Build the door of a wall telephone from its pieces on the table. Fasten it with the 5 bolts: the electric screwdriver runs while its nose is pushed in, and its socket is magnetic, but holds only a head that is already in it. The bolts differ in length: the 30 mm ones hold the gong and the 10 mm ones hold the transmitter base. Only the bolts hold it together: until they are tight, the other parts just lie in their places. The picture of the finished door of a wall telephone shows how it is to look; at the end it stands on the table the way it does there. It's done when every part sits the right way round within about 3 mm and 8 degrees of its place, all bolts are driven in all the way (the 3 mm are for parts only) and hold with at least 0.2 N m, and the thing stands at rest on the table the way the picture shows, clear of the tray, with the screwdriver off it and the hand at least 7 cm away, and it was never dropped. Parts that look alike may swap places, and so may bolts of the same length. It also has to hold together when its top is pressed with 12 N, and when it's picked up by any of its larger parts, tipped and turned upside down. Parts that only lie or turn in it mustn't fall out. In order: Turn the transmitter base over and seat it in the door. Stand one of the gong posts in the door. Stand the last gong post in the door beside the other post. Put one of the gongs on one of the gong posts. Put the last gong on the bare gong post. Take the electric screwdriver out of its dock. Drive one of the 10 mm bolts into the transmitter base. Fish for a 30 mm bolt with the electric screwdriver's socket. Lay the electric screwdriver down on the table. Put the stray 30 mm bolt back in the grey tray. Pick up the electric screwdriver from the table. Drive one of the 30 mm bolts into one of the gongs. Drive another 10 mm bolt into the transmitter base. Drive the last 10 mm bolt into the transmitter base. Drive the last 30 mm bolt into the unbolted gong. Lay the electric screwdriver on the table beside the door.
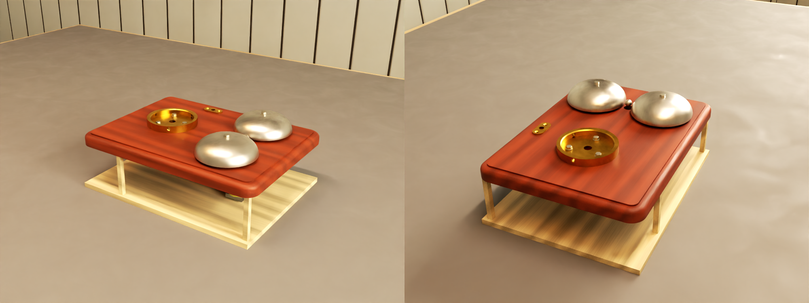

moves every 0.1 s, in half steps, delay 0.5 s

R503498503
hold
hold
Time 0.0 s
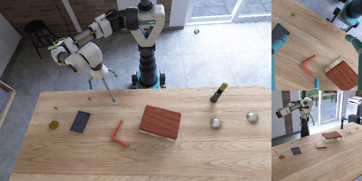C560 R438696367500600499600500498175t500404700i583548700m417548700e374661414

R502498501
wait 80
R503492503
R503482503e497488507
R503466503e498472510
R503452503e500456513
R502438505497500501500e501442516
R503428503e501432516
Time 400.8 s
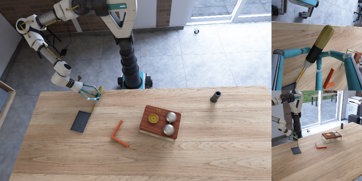C560 R407751383565575489565438456018t500475698i503510695m496510695e318650457

R505496489
R501494489
R499494493
R497496497
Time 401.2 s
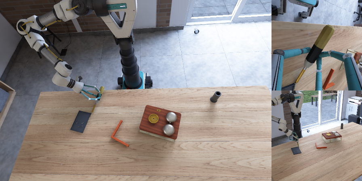C560 R408752382565575489565438456018t500475698i504510695m496510695e318651457

hold
R497496501
R497496503
hold
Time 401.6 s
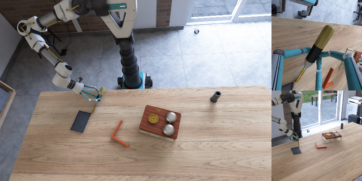C560 R409752380565575489564437456018t500475698i503510695m496510695e318652456

R498496504
hold
hold
hold
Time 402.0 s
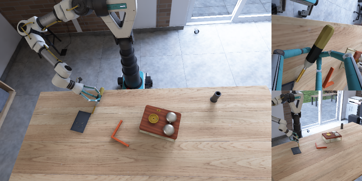C560 R408752380565575489564437456018t500475698i504510695m496510695e318652455

hold
hold
hold
hold
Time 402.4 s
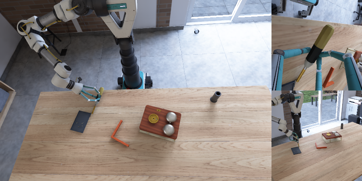C560 R408752380565575489564437456018t500475698i504510695m496510695e318652456

hold
hold
hold
hold
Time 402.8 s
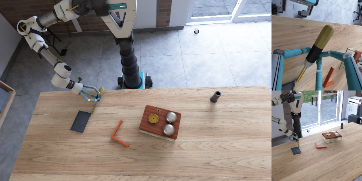C560 R408752380565575489564437456018t500475698i504510695m496510695e318652456

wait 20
R504496502502502501500
R508496502
R513496501502504501500i478480487
R513496506502502501500
R510496511
R504496515
R499498517
R492498514
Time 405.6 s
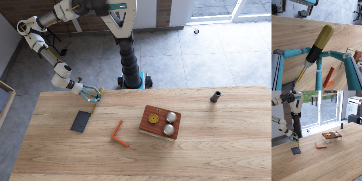C560 R408752380565575489564438456018t500475698i504510695m496510695e318652456

R489498510
R489496506
R492496503
hold
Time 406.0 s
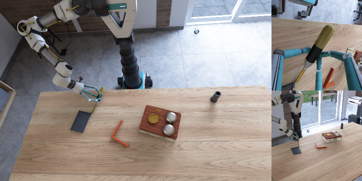C560 R409752381565575489564438455018t500475698i503510695m496510695e318652456

hold
hold
hold
hold
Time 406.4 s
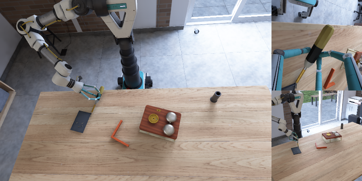C560 R407752382565575489564438455018t500475698i504510695m496510695e318650457

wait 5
R502496501
R502498496503498499500
R501496494503496499500
R501496494
hold
hold
hold
